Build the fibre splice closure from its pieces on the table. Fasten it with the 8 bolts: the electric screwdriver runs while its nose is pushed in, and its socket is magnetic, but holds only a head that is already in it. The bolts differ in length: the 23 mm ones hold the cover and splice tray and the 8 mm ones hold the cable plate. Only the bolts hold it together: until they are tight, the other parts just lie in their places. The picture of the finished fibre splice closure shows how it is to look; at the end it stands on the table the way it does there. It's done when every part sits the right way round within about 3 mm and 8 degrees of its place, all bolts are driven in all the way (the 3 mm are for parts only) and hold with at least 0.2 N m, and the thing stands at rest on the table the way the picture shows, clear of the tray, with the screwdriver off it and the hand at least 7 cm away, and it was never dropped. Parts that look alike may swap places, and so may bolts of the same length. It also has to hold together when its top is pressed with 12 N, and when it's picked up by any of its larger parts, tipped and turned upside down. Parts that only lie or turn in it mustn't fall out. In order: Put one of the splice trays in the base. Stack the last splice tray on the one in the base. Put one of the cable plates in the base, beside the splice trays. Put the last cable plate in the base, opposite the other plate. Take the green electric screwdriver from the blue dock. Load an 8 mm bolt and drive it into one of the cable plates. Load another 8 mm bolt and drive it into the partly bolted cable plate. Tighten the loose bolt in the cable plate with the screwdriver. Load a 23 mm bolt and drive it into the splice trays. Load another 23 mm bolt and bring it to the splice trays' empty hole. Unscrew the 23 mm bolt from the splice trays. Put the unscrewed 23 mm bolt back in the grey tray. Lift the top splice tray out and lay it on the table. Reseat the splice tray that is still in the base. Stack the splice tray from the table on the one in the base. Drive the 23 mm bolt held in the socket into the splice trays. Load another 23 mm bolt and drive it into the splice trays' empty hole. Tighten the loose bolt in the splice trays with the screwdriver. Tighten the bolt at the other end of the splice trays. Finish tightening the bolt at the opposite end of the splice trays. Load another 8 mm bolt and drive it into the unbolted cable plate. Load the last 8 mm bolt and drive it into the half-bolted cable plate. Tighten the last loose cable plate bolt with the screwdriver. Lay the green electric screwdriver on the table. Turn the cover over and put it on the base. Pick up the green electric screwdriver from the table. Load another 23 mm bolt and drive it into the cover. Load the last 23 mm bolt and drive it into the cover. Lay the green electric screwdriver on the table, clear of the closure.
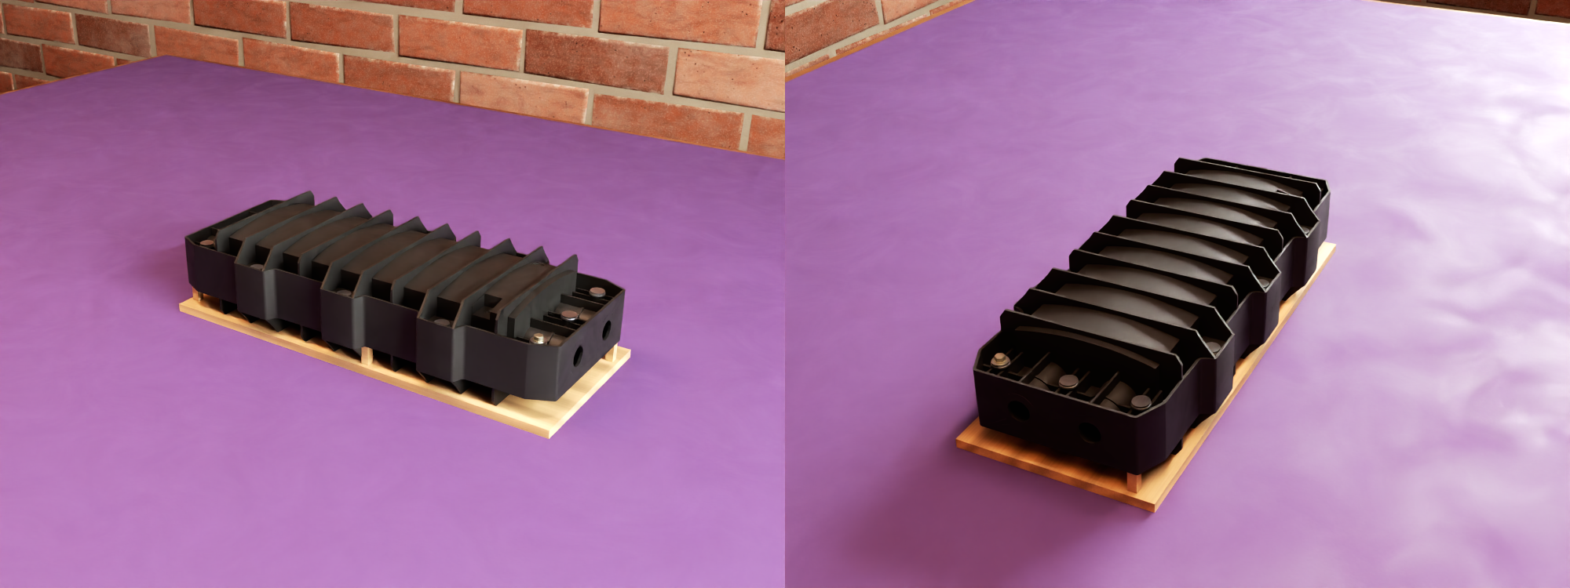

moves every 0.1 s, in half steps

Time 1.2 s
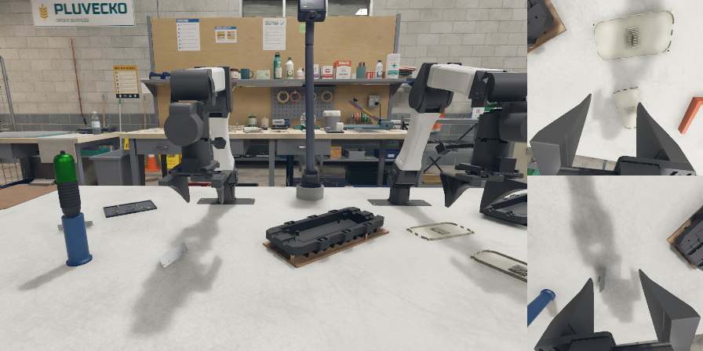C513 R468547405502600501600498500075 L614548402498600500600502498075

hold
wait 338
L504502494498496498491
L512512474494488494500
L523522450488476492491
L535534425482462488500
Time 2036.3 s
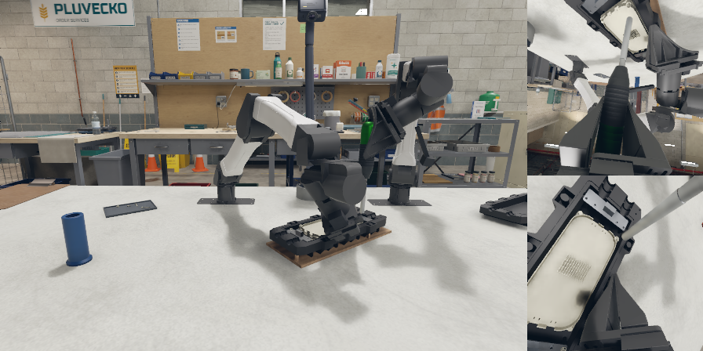C513 R556562407559578521581443485002 L562523420417555513483497402035

hold
hold
hold
hold
hold
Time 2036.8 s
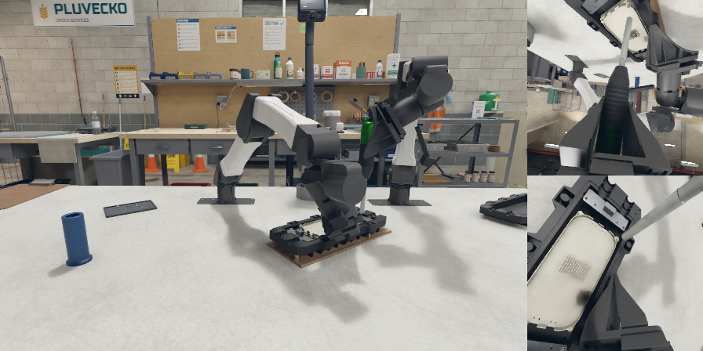C513 R556562407559578521581443485002 L562523420417555513483497402035

hold
hold
hold
hold
hold
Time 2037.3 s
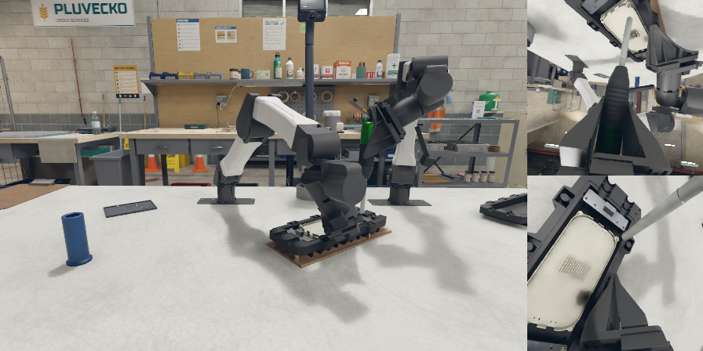C513 R556562407559578521581443485002 L562523420417555513483497402035

hold
hold
hold
hold
hold
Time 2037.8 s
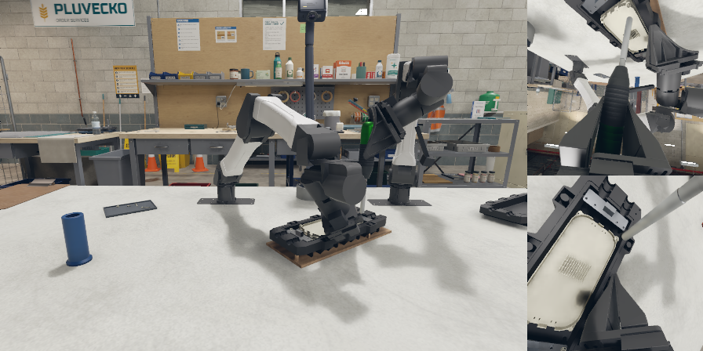C513 R556562407559578521581443485002 L562523420417555513483497402035

hold
hold
hold
hold
hold
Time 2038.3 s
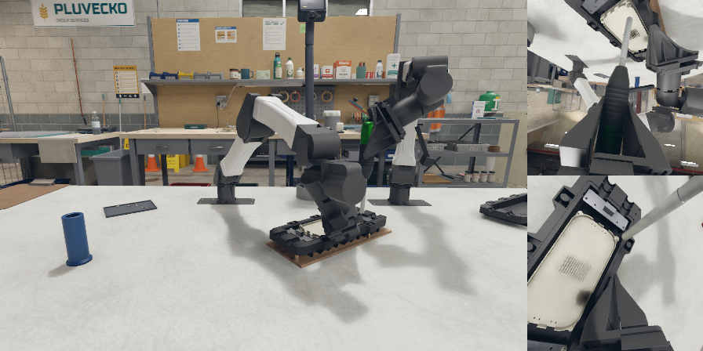C513 R556562407559578521581443485002 L562523420417555513483497402035

hold
hold
hold
hold
hold
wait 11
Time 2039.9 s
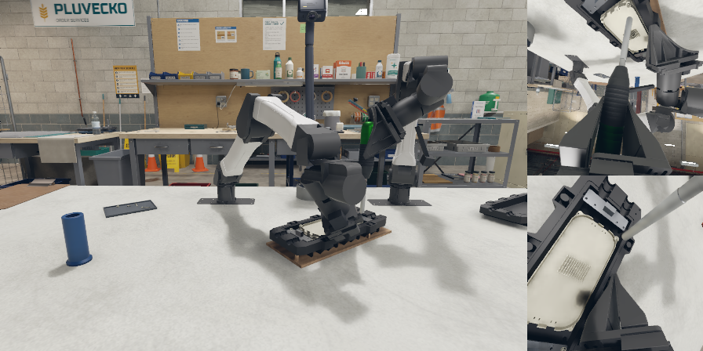C513 R556562407559578521581443485002 L562523420417555513483497402035

hold
hold
hold
hold
hold
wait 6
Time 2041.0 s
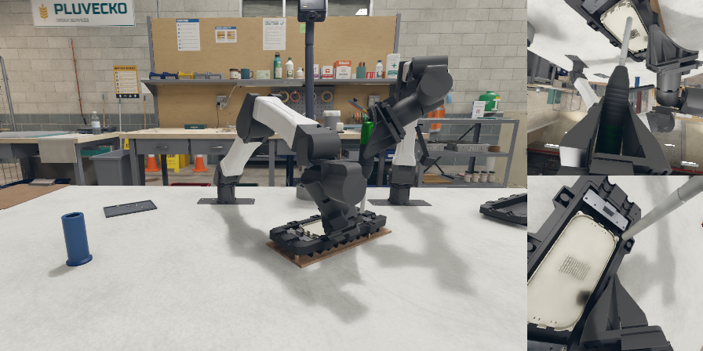C513 R556562407559578521581443485002 L562523420417555513483497402035

hold
hold
hold
hold
hold
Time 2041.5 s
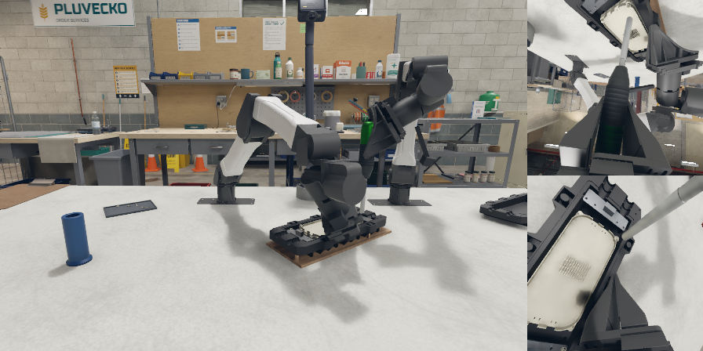C513 R556562407559578521581443485002 L562523420417555513483497402035

hold
hold
hold
hold
hold
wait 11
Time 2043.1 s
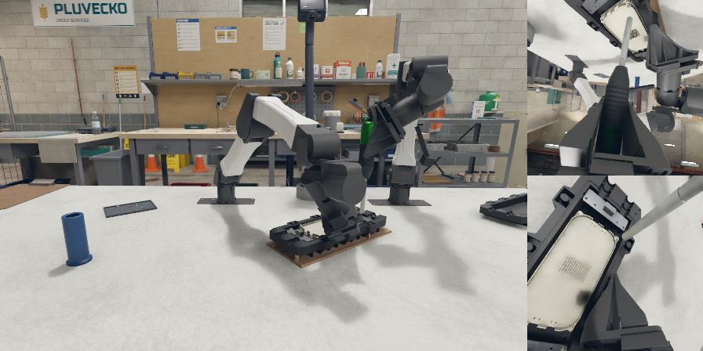C513 R556562407559578521581443485002 L562523420417555513483497402035

hold
hold
hold
hold
hold
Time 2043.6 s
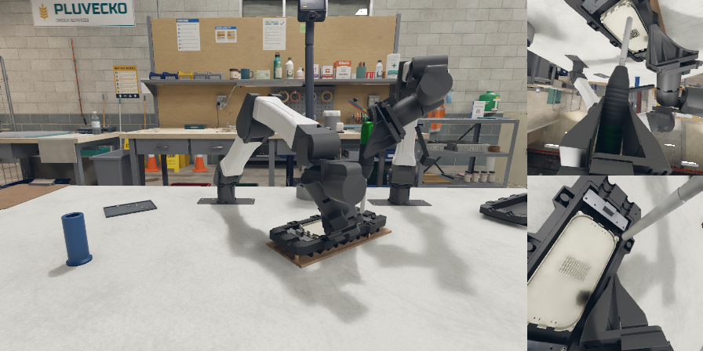C513 R556562407559578521581443485002 L562523420417555513483497402035

hold
hold
hold
hold
hold
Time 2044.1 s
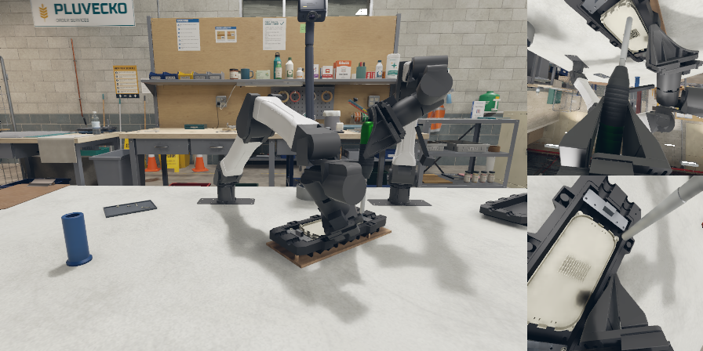C513 R556562407559578521581443485002 L562523421417555513483497402035

hold
hold
hold
hold
hold
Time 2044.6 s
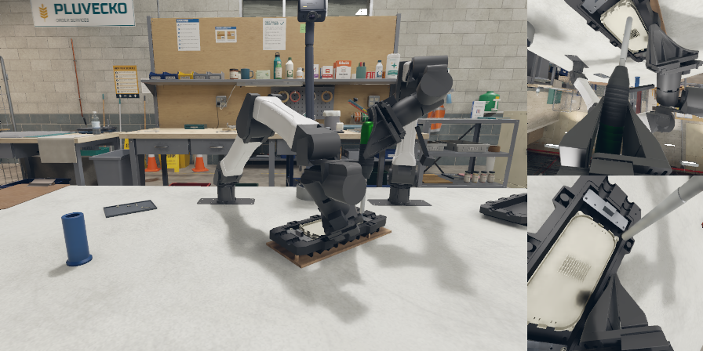C513 R556562407559578521581443485002 L562523421417555513483497402035

hold
hold
hold
hold
hold
hold
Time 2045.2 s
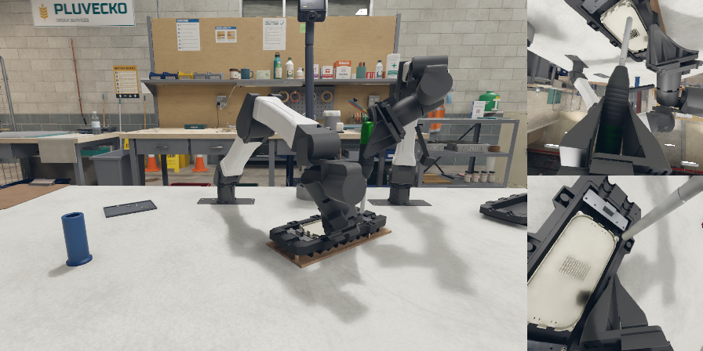C513 R556562407559578521581443485002 L562523421417555513483497402035

hold
hold
hold
hold
hold
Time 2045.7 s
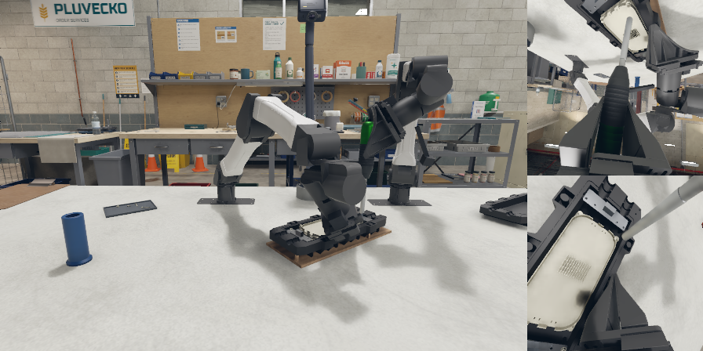C513 R556562407559578521581443485002 L562523421417555513483497402035

hold
hold
hold
hold
L488458502
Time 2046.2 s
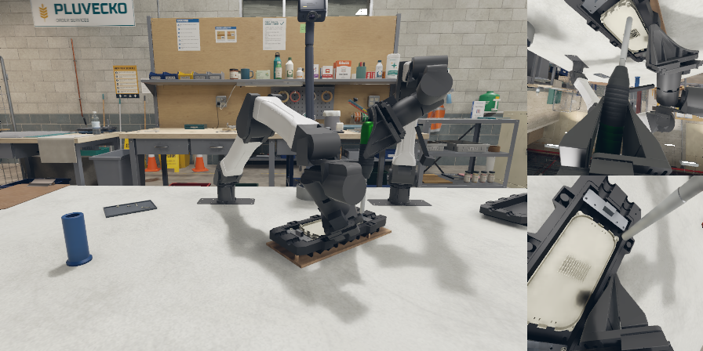C513 R556562407559578521581443485002 L562523421417555513483497402035

hold
hold
hold
hold
hold
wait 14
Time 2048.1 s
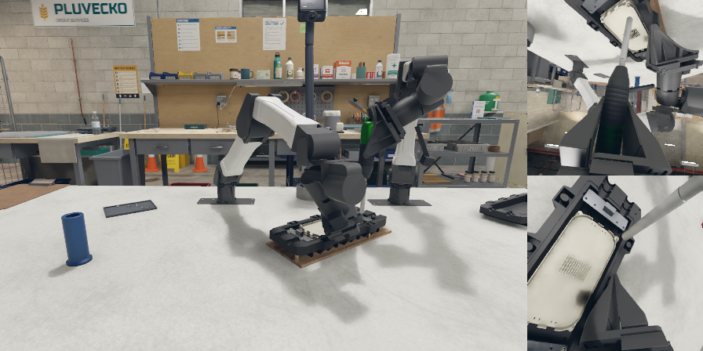C513 R556562407559578521581443485002 L562523421417555513483497402035

hold
hold
hold
hold
hold
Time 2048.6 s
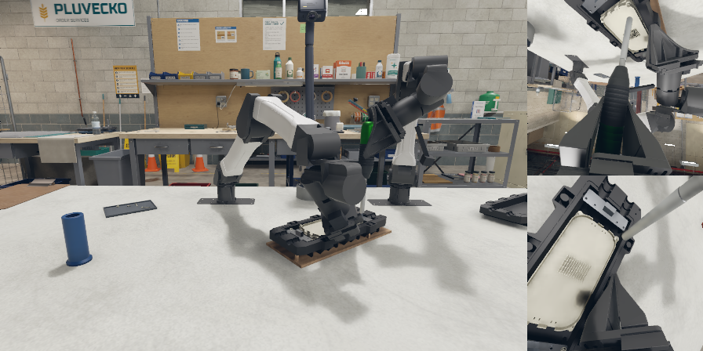C513 R556562407559578521581443485002 L562523421417555513483497402035

hold
hold
hold
hold
hold
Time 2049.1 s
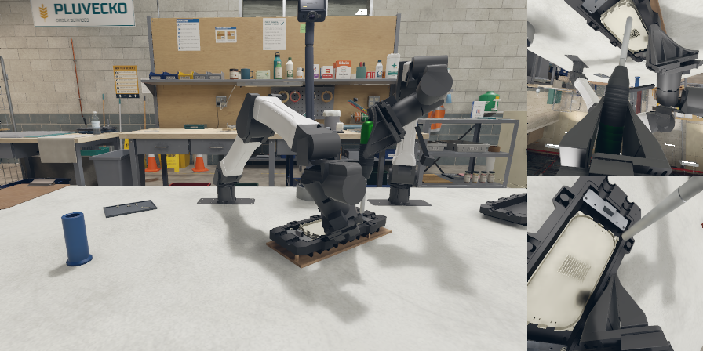C513 R556562407559578521581443485002 L562523421417555513483497402035

hold
hold
hold
hold
hold
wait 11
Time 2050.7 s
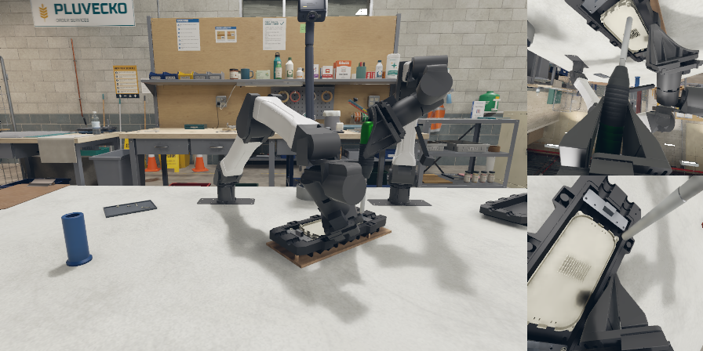C513 R556562407559578521581443485002 L562523421417555513482497402035

hold
hold
hold
hold
hold
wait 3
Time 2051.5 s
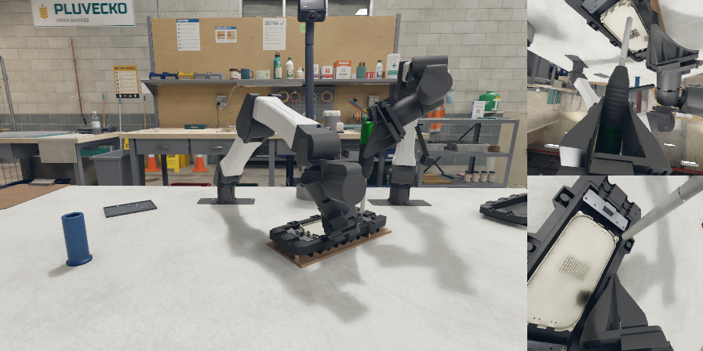C513 R556562407559578521581443485002 L562523421417555513482497402035

hold
hold
hold
hold
hold
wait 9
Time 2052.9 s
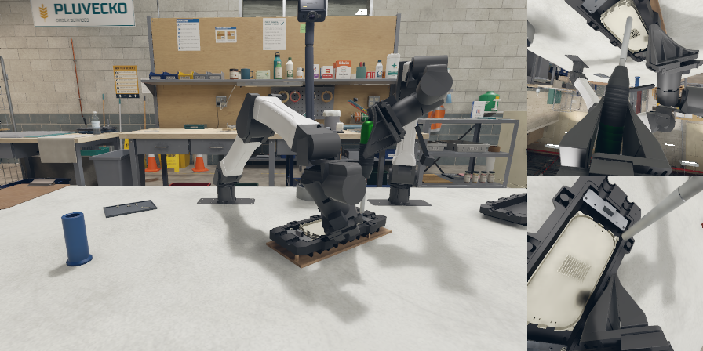C513 R556562407559578521581443485002 L562523421417555513482497402035

hold
hold
hold
hold
hold
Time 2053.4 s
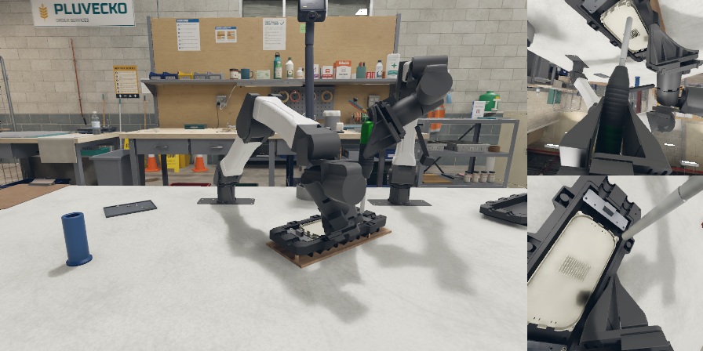C513 R556562407559578521581443485002 L562523421417555513482497402035

hold
hold
hold
hold
hold
